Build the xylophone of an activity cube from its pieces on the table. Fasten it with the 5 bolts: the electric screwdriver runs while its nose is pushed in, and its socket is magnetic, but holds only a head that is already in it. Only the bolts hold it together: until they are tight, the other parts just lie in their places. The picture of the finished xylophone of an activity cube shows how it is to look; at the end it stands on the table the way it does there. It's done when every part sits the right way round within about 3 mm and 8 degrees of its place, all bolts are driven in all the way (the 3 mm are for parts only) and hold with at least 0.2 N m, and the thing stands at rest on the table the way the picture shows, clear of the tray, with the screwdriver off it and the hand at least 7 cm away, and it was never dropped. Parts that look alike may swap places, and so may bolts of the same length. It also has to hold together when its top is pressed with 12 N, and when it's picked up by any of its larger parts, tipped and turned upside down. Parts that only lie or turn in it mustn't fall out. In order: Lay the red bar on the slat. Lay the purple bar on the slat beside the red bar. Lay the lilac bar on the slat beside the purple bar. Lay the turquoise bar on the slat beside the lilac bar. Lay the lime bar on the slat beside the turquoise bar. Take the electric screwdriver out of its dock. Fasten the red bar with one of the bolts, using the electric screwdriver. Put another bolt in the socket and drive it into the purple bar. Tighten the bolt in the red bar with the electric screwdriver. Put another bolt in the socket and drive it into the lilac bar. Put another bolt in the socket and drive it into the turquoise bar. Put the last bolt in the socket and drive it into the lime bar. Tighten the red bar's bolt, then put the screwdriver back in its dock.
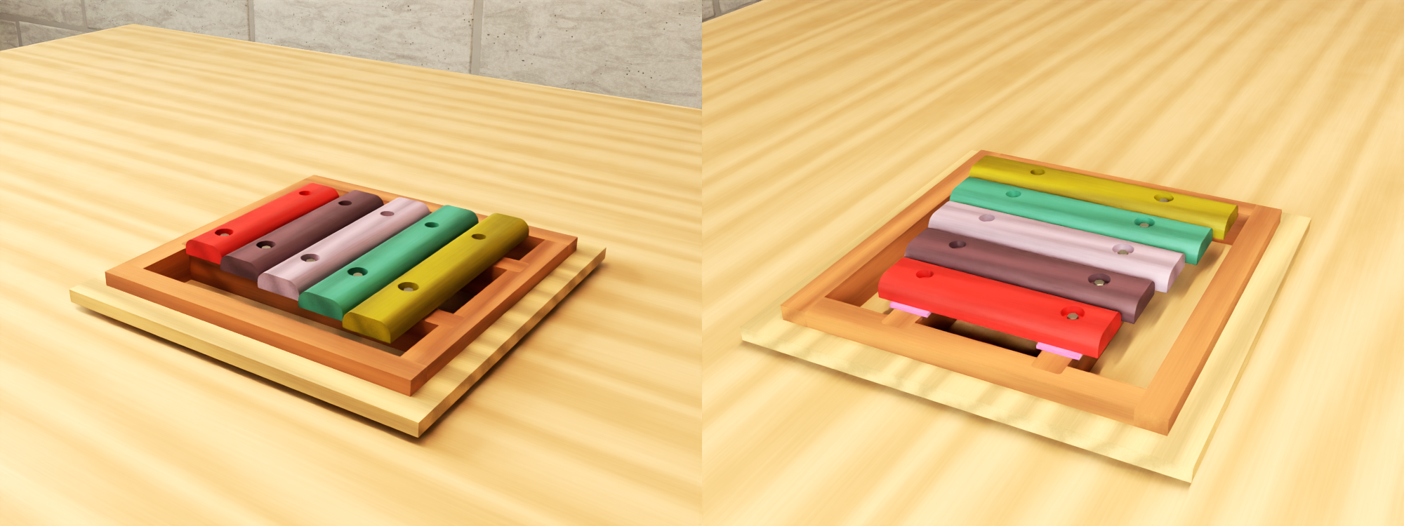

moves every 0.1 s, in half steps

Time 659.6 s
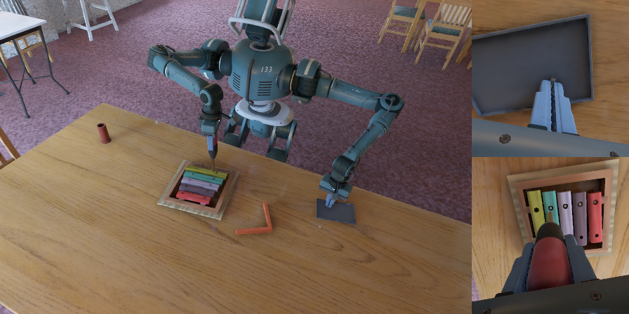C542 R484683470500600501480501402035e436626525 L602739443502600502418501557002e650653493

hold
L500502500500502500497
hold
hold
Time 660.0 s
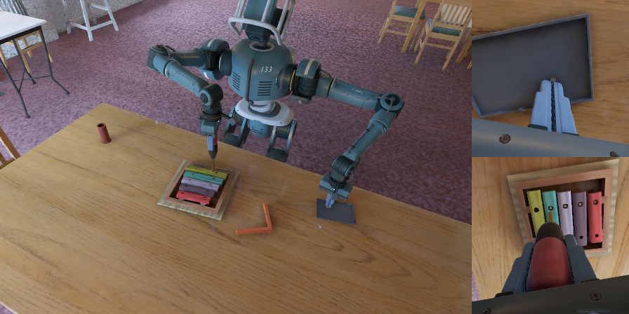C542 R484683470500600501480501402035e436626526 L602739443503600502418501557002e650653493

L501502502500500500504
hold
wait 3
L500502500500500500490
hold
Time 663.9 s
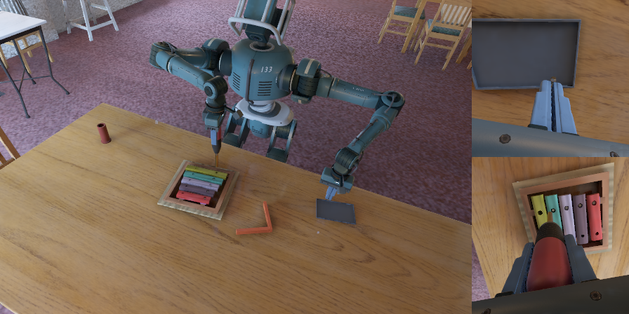C542 R488677470500600501476501403035e439623525 L600729444497600506409495541002e651653496

R572476502500540500500 L473478509515446508500
R587474504500548500500 L474482511518444509500
R597474501500554500500 L474484511520442508500
R592474501498552501500e574472483 L474488511519444506500
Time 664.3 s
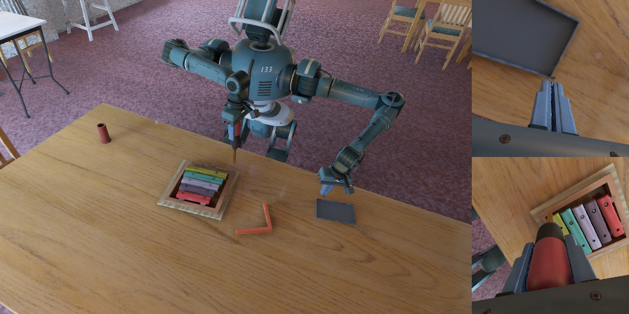C542 R508671471499600501440500420035e451618520 L594725447486598516401486494002e651652494

R581478502499548498500 L471490510521446505500
R566482503499540498500 L470490511522446504500
R556484501500530500500 L468492512523444502500
R544488503500520500500 L470494513525444501500
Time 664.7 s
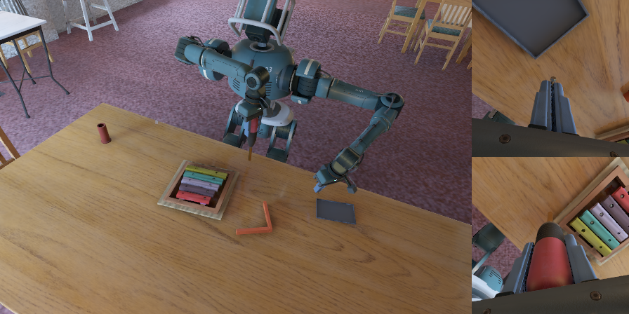C542 R521668471499600501421500438035e464614518 L587723450475594524412489453002e650652492

R530492503 L471494514527446500500
R516498501 L470494513529448499500
R506506499500502500500 L470496511530450498500
R500508500 L470496511531448496500
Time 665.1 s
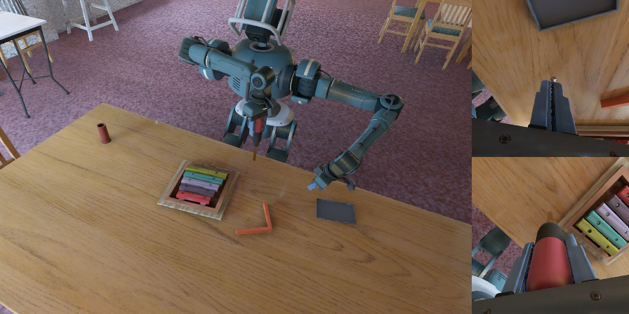C542 R525668472499600501419500441035e468614517 L581722453465588532437503422002e648652490

R498504501500500500500 L468496512531448496500
L470494511531450496500
R500498500 L472494512533452495500
L472496512536454491500e488494486
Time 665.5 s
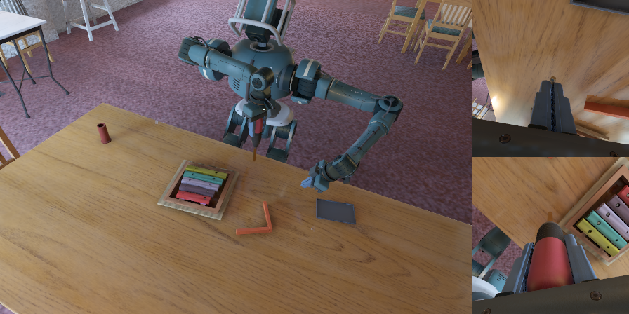C542 R524669472500600501420500441035e467614517 L575721456456582537465523409002e646652487

L470496511536454491500
L470498511538454490500
L470498511539454489500
L471498510539458489500
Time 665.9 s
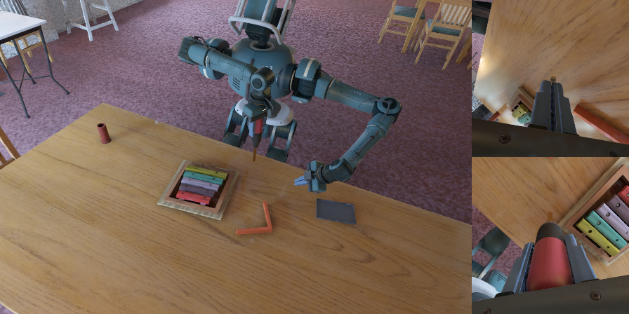C542 R525669472499600501420500441035e467614517 L567720458447573544503553415002e644652484

L471498510540460487500e485496483
Re502500504 L470498511542460486500
L470498511542460486500e485496483
Re502506504 L472498512544462485500
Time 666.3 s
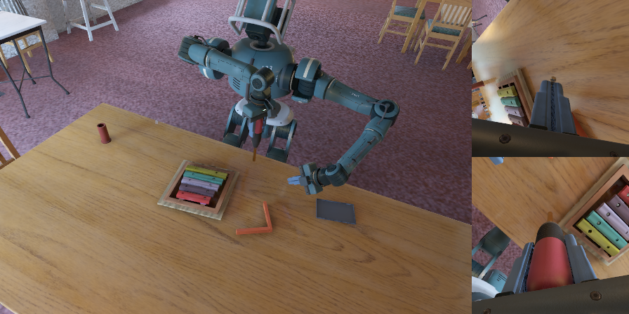C542 R525669472499600501420500441035e467613517 L560718460441564549531574441002e641653481

L471494510544464485500e486500485
Re502508504 L470500513546464484500
L469494509545466482500e486500485
L472498512547468481500
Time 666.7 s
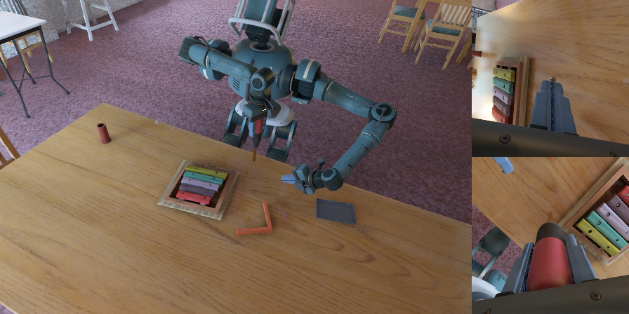C542 R524669472499600501420500441035e467614517 L555718463436556553550582474002e638654478

L471494510548470480500
L472500512548472480500e487520488
L471498510548472480500
L471496510550474479500e487524491
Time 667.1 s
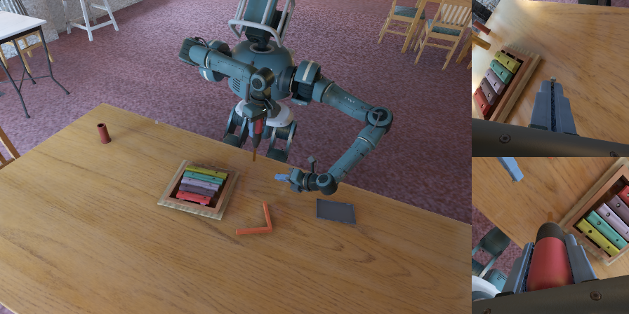C542 R525669472500600501420500441035e468615517 L547717464431544557564574520002e635657475

L473494509550476479500e487526493
L473498509552478479500e488532495
L471496510552478479500e490536498
L470496511552480479500e490536498
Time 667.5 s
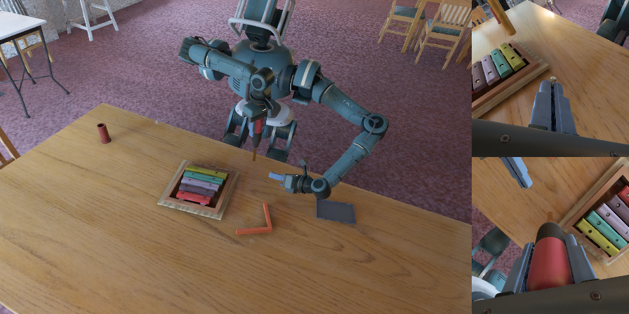C542 R525669472500600501420500441035e468614517 L542716465428534560568553551002e632663474

L470498511553482476500e488538499
L468498512553486476500e487542500
L466496513553488476500e485542501
L460496513546490479500e482540500
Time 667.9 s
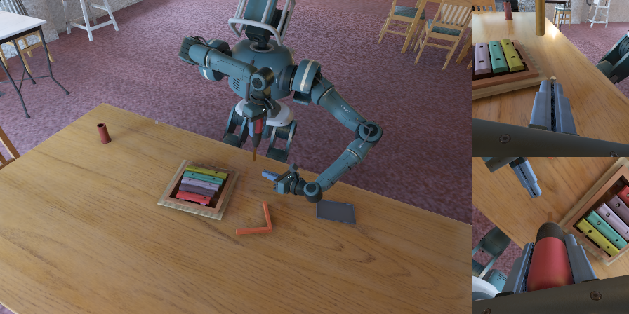C542 R524669472499600501420500441035e468614517 L534716468426521564567511574002e629672473

L453498514533492486500
L458500514519496493500e480526496
L468500512507498496500
L480500505e492516502
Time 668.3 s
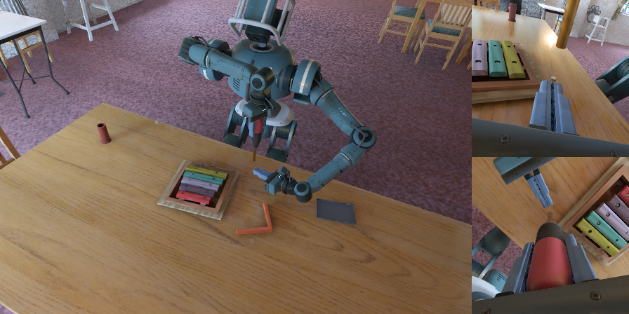C542 R524669472499600501420500441035e468614517 L526716470425518564565499576002e625677473

hold
L498500501
L500500500
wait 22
R502506499
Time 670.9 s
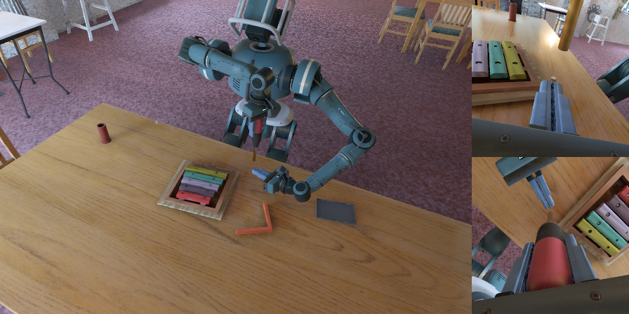C542 R525669472500600501420500441035e467614517 L525716470425518564565499576002e625678473

R503516496
R504524494
R504526494
R503522496
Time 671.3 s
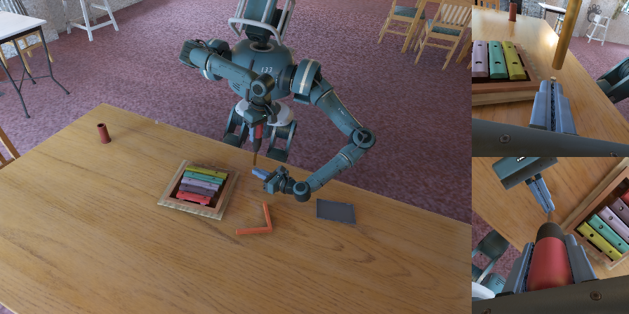C542 R525675470499600501420500441035e468616516 L525716470425518564565499576002e625678473

R502516499
R501508502 L500498500
R499506503
R500502500500496500500
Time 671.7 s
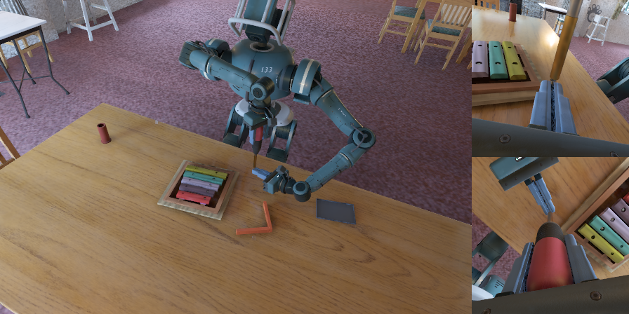C542 R525677471500600501420500440035e468617515 L525716470425518564565499576002e625678473

R500500500500490500500
R500500500500486500500
R499500503500482500500
R498500501500480500500
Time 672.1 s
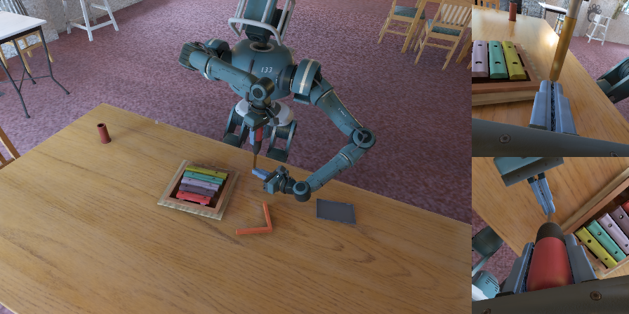C542 R525677470500600500427500432035e468618515 L525716470425518564565499576002e625678473

R500498500500478500500
R500498500500476500500
R502500499500474500500
R502500499500468500500
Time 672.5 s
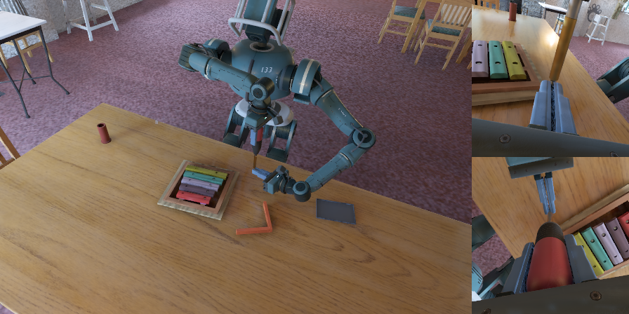C542 R525677470499600501441500419035e467619514 L525716470425518564565499576002e625678473

R500500500500464500500
R500498500500462500500
R500496500500462500500
R501496502500462500500
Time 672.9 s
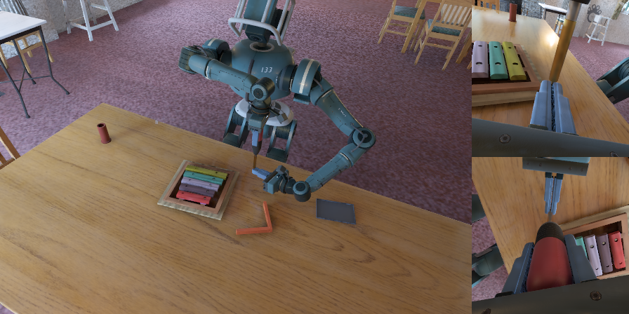C542 R525677470499600500466500406035e467621514 L525716470425518564565499576001e625678473

R501498502500462500500
R500498500502462499500
R500498500502462499500
R500498500502462499500
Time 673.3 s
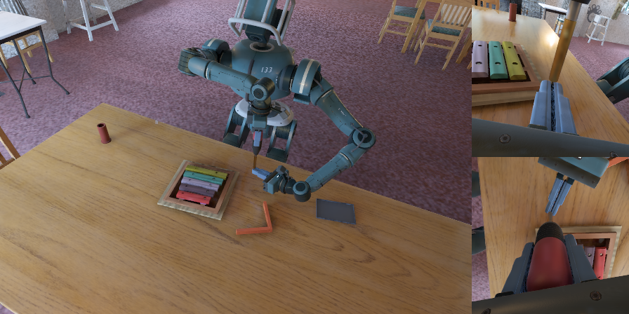C542 R526677469499600501490501400035e466623513 L525716470425518564565499576002e625678473

R501498502500462500500
R501498502502462499500
R501498502502462499500
R500498500502462499500
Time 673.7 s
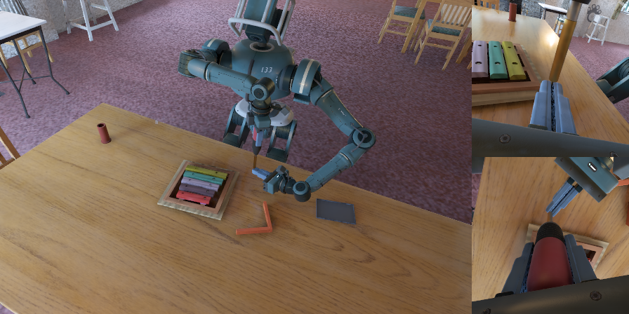C542 R526677469499600500522501403035e466624513 L525716470425518564565499576002e625678473

R501498502502460499500
R501498502502462499500
R501498502502462499500
R501498502502476499500
